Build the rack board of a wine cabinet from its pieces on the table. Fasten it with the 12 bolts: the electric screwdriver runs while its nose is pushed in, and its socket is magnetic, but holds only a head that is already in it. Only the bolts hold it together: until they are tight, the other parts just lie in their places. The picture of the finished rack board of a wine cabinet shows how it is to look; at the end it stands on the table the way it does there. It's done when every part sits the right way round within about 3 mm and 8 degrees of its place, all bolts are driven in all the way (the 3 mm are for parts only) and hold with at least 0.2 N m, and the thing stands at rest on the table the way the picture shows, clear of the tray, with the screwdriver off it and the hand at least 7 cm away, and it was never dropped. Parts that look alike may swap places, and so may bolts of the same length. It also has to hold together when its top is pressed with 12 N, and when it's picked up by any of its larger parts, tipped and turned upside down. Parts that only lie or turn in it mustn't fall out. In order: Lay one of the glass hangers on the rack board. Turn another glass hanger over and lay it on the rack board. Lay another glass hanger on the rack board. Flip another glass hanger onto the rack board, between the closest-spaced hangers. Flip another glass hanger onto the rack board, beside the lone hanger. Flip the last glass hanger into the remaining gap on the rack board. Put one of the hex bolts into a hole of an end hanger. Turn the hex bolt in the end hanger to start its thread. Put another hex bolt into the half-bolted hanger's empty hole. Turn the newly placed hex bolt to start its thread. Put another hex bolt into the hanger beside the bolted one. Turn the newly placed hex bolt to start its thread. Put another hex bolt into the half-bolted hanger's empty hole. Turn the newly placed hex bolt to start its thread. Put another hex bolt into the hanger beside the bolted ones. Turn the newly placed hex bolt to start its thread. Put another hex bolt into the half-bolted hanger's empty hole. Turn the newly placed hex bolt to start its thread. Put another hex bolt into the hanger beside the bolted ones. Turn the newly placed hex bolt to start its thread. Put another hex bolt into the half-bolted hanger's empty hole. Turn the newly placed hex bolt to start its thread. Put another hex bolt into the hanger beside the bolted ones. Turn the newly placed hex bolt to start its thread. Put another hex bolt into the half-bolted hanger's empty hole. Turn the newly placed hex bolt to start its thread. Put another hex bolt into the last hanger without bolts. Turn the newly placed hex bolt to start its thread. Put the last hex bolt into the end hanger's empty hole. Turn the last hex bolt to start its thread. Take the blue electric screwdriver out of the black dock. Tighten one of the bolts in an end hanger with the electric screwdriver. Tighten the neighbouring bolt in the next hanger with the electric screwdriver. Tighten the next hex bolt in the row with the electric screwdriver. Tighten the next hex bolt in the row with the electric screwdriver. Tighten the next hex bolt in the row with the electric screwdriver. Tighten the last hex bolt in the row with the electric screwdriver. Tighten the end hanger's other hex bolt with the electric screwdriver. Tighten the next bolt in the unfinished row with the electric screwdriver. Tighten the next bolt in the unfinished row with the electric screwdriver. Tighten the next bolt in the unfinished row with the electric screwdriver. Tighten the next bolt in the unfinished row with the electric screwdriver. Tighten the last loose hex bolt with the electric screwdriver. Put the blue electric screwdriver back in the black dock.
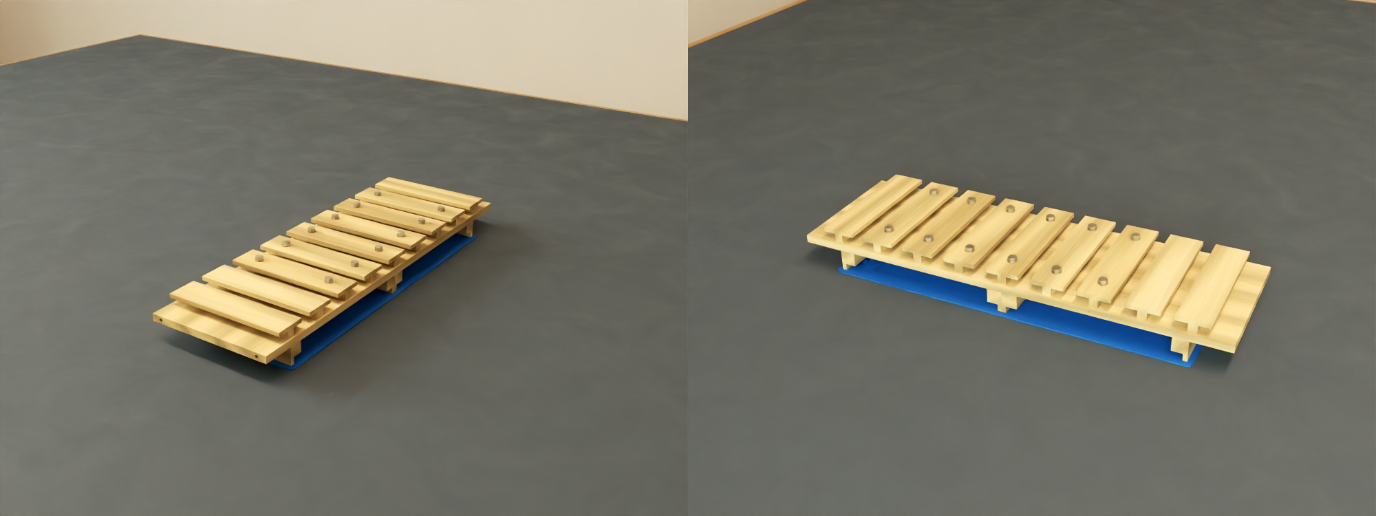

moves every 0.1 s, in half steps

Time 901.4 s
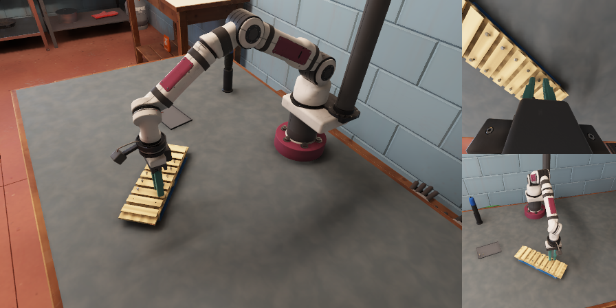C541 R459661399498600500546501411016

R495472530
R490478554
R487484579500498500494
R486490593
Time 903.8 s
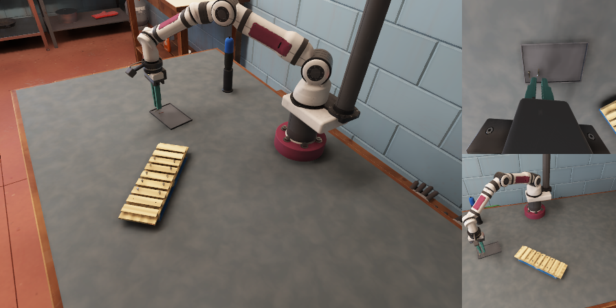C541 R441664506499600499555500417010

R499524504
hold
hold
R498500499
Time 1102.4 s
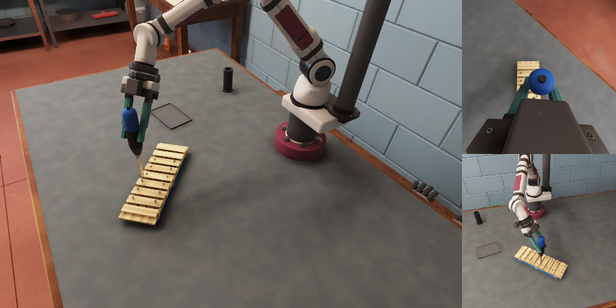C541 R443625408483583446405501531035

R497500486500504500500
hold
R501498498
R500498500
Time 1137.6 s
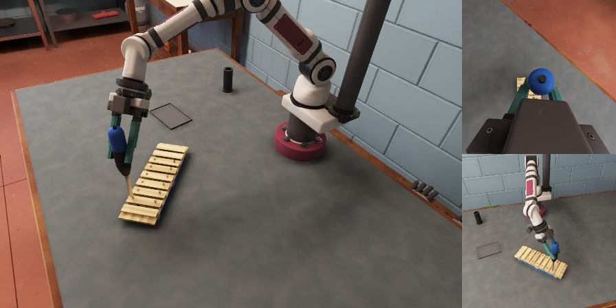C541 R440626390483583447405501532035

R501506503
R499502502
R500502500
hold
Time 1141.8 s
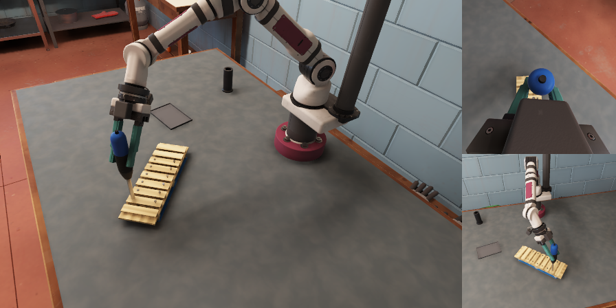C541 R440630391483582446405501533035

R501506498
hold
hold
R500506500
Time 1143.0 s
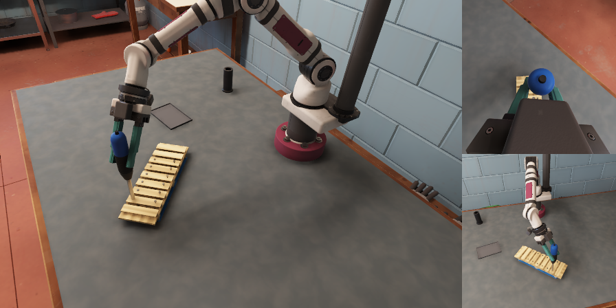C541 R440630391482583446406501533035

hold
hold
hold
hold
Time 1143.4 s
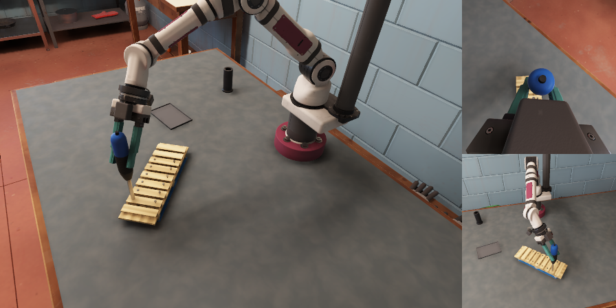C541 R440630391482583447406501533035

hold
hold
hold
hold
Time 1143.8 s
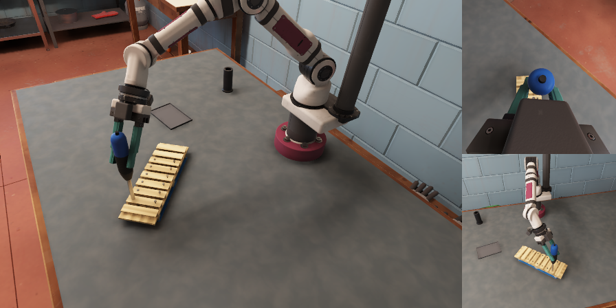C541 R440630391483583446406501533035

R500506500500500500500
hold
hold
hold
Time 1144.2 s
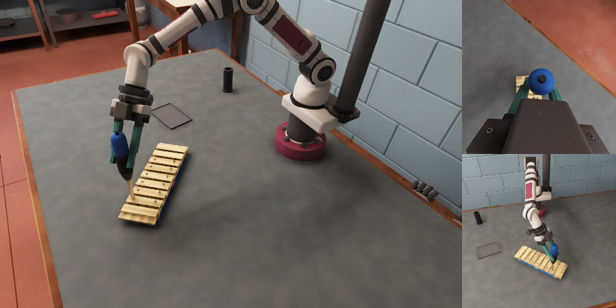C541 R440630391483582446406501533035

hold
hold
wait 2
R501502498
R501500498500498500500
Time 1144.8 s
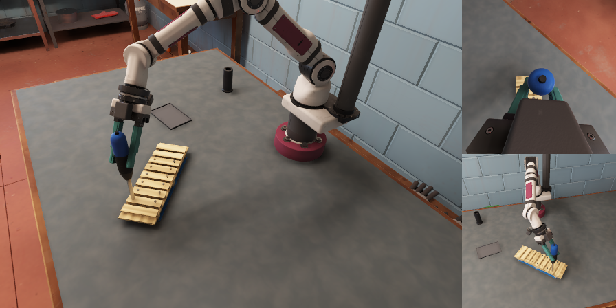C541 R440630391483583446405501533035

R501500498500492500500
R501500498500486500500
R501498498
R500498500
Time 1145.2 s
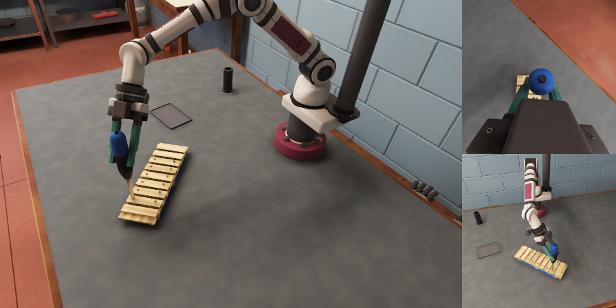C541 R441629391486583446404501527035

R500494500
R500492500
hold
hold
hold
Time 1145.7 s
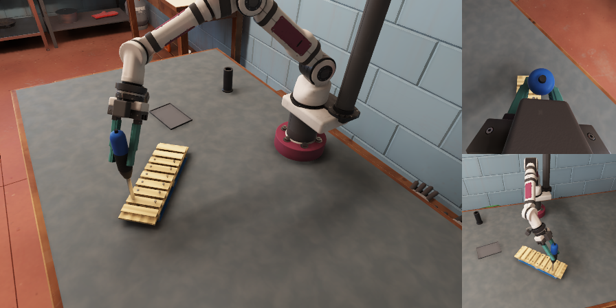C541 R441629391486583445404501526035

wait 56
R500492500
R503486499
R514480497
R528480494500502500500
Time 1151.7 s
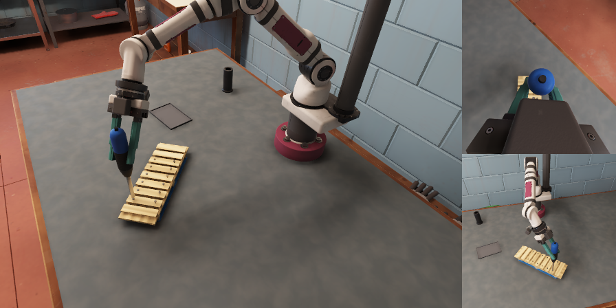C541 R442627390486583445404501527035

R542484491500506500500
R552490488501508498500
R550496487501506498500
R540500490501504498500
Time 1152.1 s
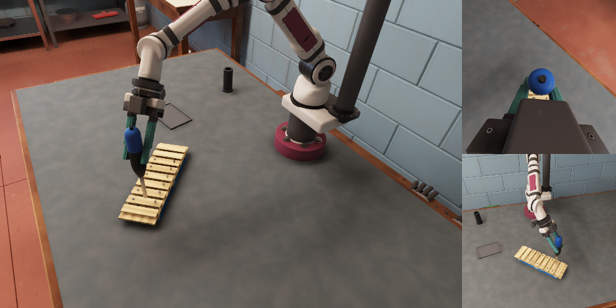C541 R451624388483583446405501531035

R528502494
R519500496500502500500
R510500497
hold
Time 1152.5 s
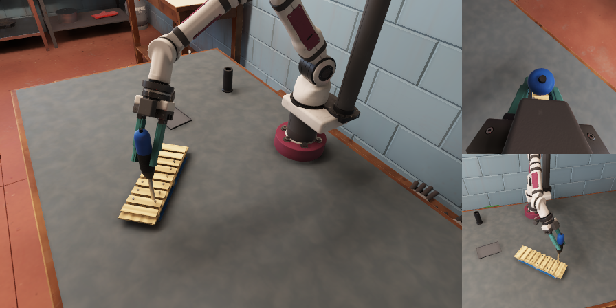C541 R455625387482583447406501533035

hold
hold
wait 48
R502500501
R503504503
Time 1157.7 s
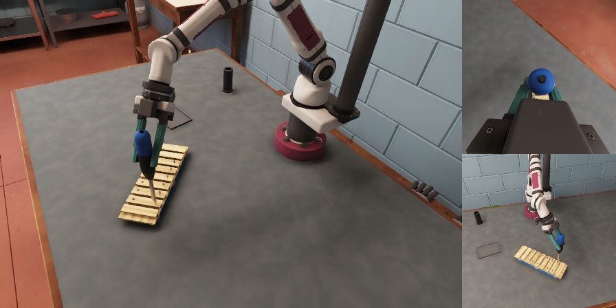C541 R455625387482583447406501533035

R502508505
R502508505
R501506503
hold
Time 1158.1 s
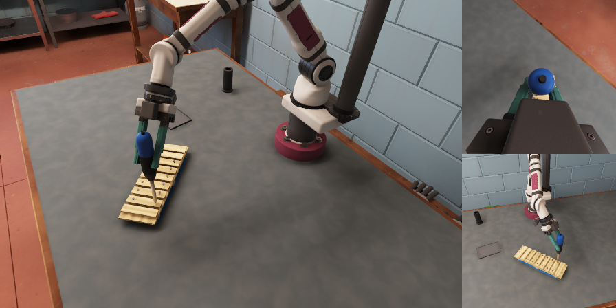C541 R456627388483583447406501533035

R499502502
hold
R500502500
R500502500
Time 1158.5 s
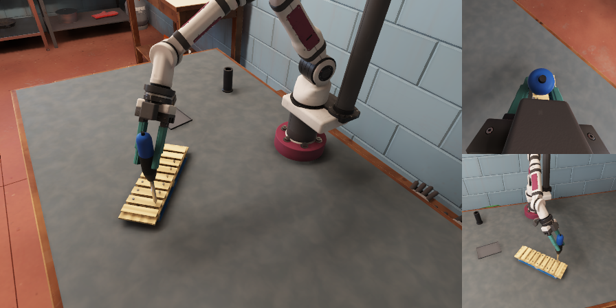C541 R456628388483583447406501533035

hold
R500500500
hold
R500502500
hold
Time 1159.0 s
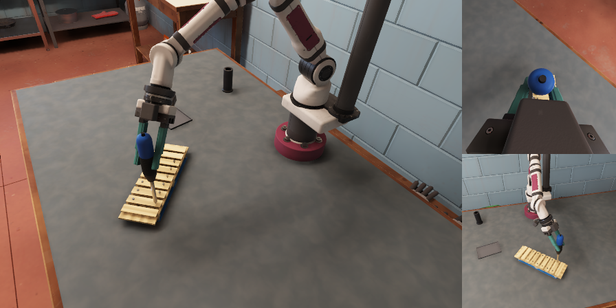C541 R456628388483583447406501533035

R500504500
hold
R500506500
hold
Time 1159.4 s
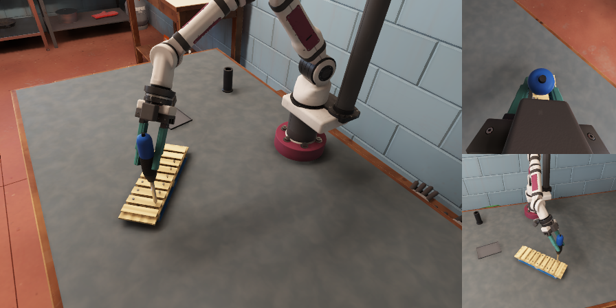C541 R456628388483583447405501533035

hold
hold
R501506498
hold
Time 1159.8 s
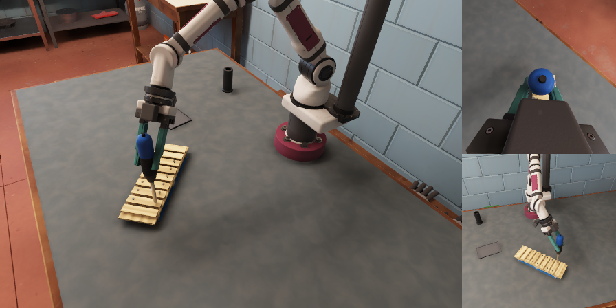C541 R456629388482583447405501533035

hold
R500504500
hold
hold
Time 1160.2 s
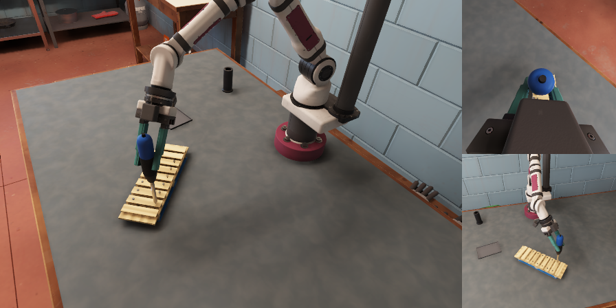C541 R456629388482583447405501533035

hold
R500506500
hold
hold
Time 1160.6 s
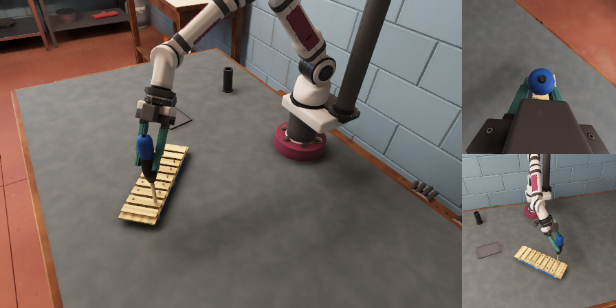C541 R456629388482583446406501533035

hold
R501506498
hold
hold
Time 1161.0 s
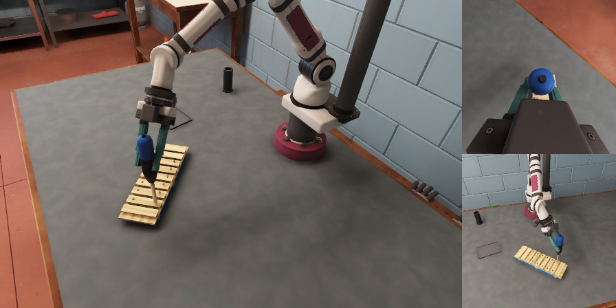C541 R456629388482583447405501533035

R500506500
hold
hold
hold
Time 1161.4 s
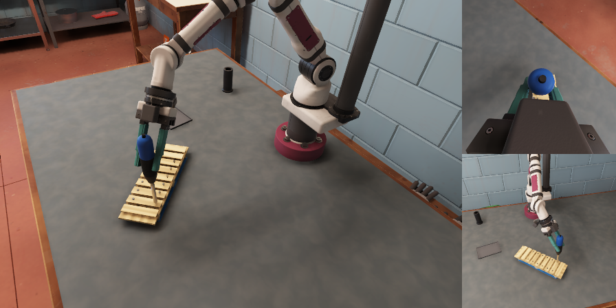C541 R456629388482583447406501533035

hold
hold
R500506500
hold
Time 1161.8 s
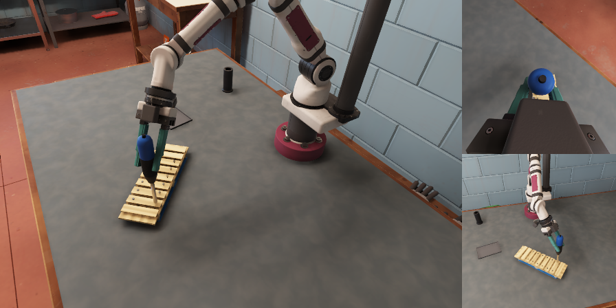C541 R456629388482583447405501533035

hold
R501506498
hold
R500506500
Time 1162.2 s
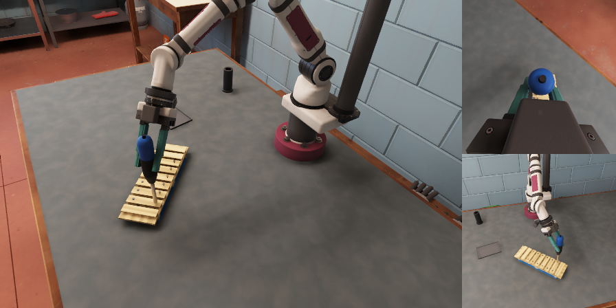C541 R456630388482583447405501533035

R500506500
hold
hold
hold
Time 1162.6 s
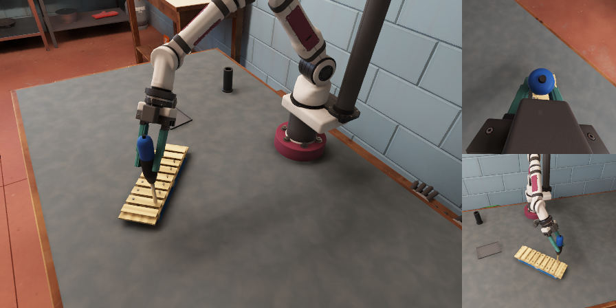C541 R456630388482583447405501533035

R500506500
hold
R500508500
hold
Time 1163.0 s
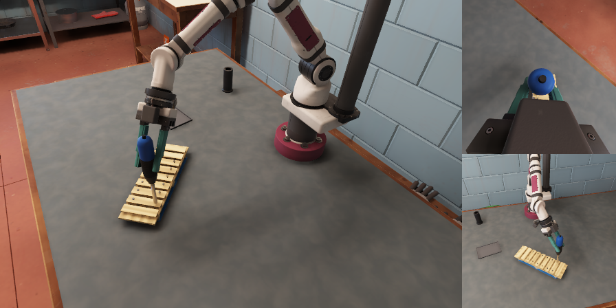C541 R456630388482583446405501533035

hold
hold
hold
hold
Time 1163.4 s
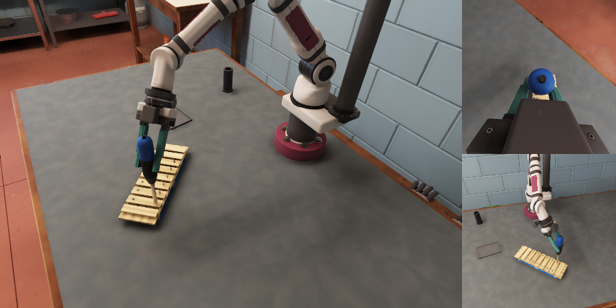C541 R456630388482583446405501533035

hold
hold
hold
R498506499
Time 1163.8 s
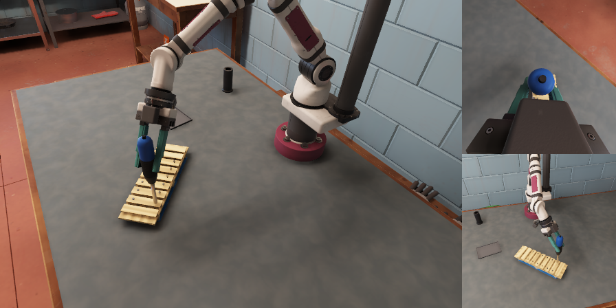C541 R456630388483583446405501532035

hold
hold
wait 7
R501500498
R501498498500496500500
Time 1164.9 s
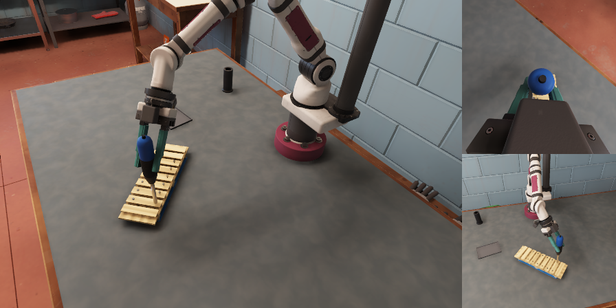C541 R456630388483583447405501533035

R501500498500490500500
R500500500498488499500
R500498500498492499500
R501496498
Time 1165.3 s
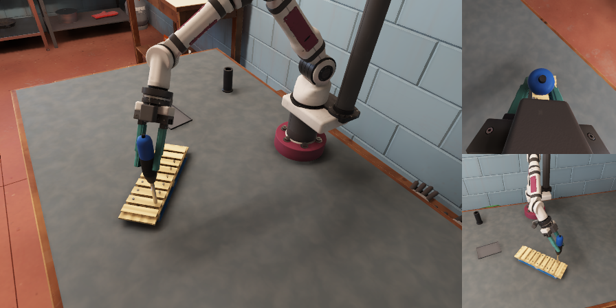C541 R456629388487583445404502526035

R501492498
hold
R500492500
R500496500500500500500
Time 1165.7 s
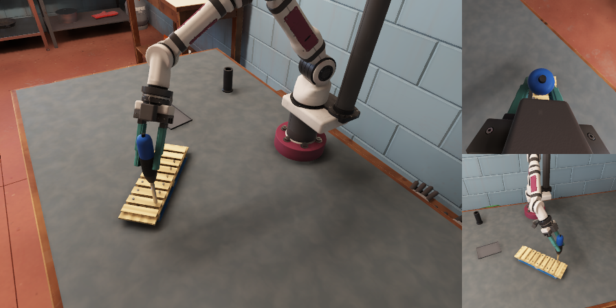C541 R456629387487583445404502526035

hold
hold
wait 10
R499496502
R499490502
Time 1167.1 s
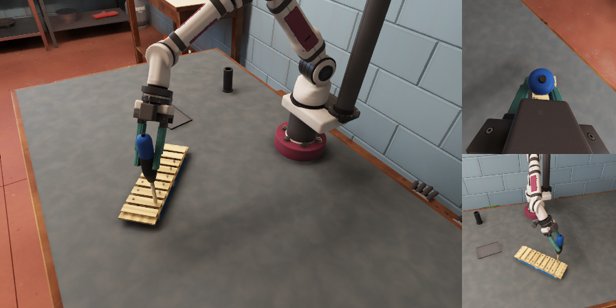C541 R456628388486583446403501526035

R502482507500502500500
R502478516500504500500
R504482523500506500500
R503488527500508500500
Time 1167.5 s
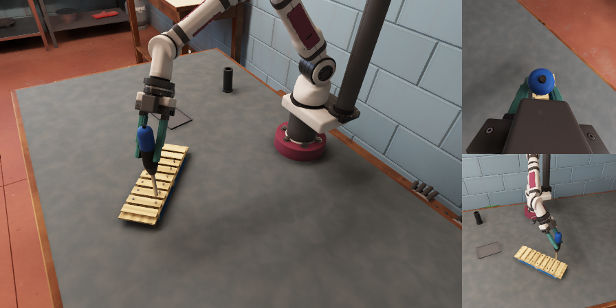C541 R456625391484583446404501529035

R503498525500506500500
R503502520500506500500
R503502514
hold
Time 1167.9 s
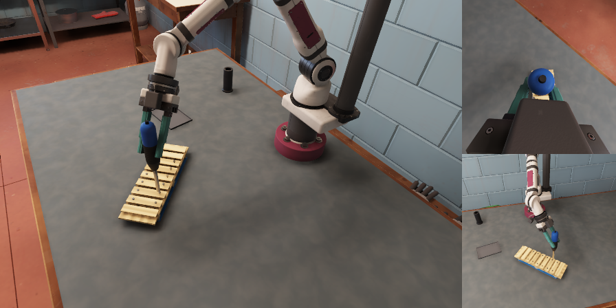C541 R457625395483583447406501533035

hold
hold
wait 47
R499502502
R500506504
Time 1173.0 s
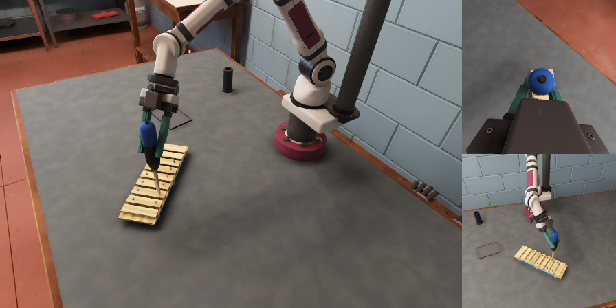C541 R457626395483583447405501533035

R502510507
R502508505
R501504503
R500502500
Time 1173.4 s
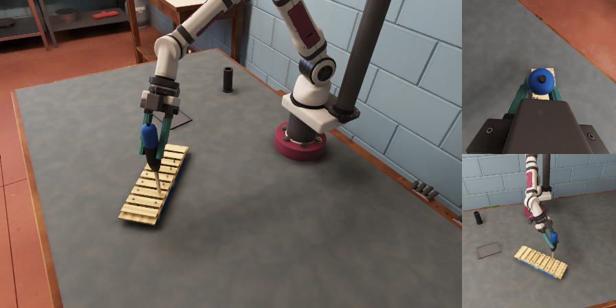C541 R457627396483583447405501533035

R500502500
R500502500
hold
R500504500
hold
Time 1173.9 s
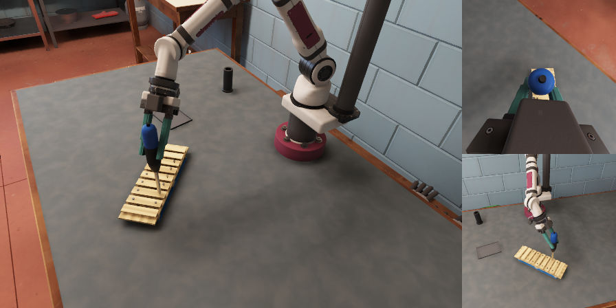C541 R457628396483583446405501533035

R500506500
hold
R500506500
hold
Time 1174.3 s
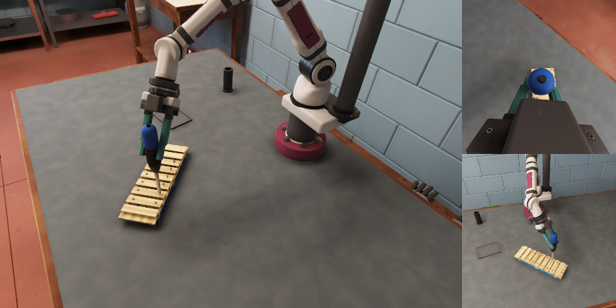C541 R457628396483583447405501533035

R500506500
R500506500
R500506500
hold
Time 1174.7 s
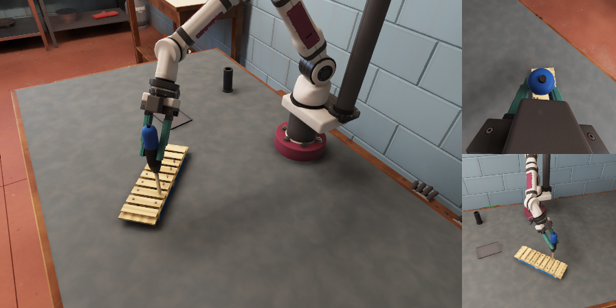C541 R457628396483583446406502533035

R500506500
hold
hold
hold
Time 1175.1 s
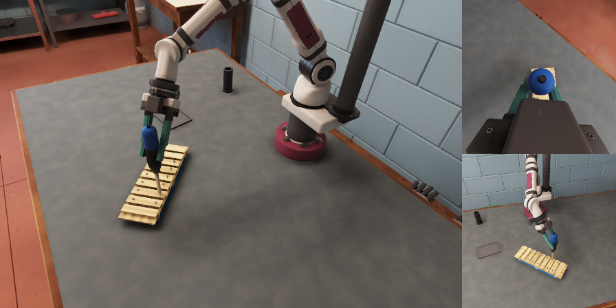C541 R457629396483583446406502533035

R500506500
hold
hold
hold
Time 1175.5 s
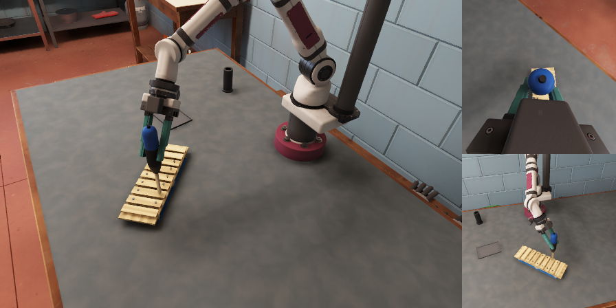C541 R457629396483583446406502533035

hold
R500506500
hold
hold
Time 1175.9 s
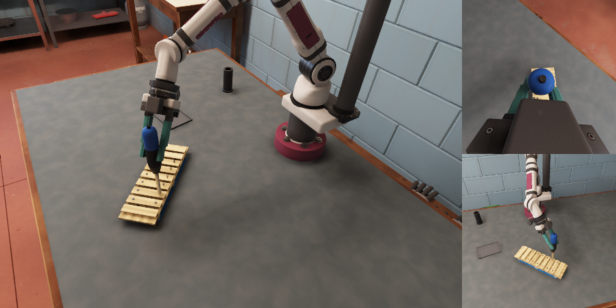C541 R457629396483583446406502533035

hold
R500506500
hold
hold
